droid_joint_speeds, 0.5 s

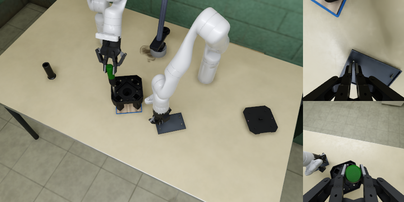R joints 14 11 -41 102 37 50 120, 450 -32 1091, 52 11 -85, 20 -98 0, 31. L joints 1 40 -22 114 27 31 76, 448 214 794, 0 0 -100, -89 47 0, 6. Camera 1017 433 1987, -47 -22 -85, -43 90 1

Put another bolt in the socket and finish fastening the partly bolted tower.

[0.01, 0.01, 0.01, 0.03, 0.03, -0.03, -0.04, 1.00, 0.00, 0.00, 0.00, 0.00, 0.00, 0.00, 0.00, 0.90]
